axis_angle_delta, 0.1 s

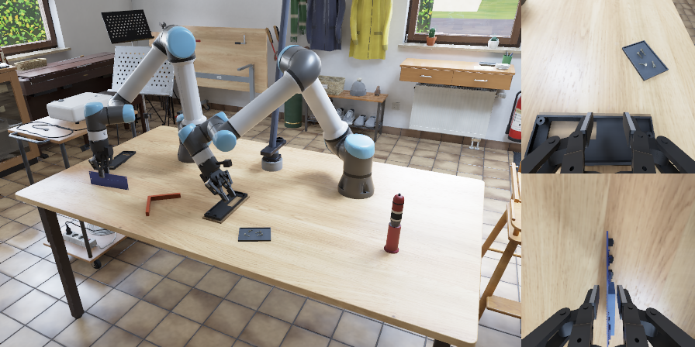R 482 -578 74, 5 1 -100, -99 -15 -6, 26. L 430 19 75, 4 61 -79, 100 1 6, 43. Camera 1565 768 819, -79 -42 -44, -46 89 -2

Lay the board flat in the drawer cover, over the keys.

right position: 0.0 0.0 0.0; gripper: 0.0
left rotation: 0.70 0.56 0.43 0.2
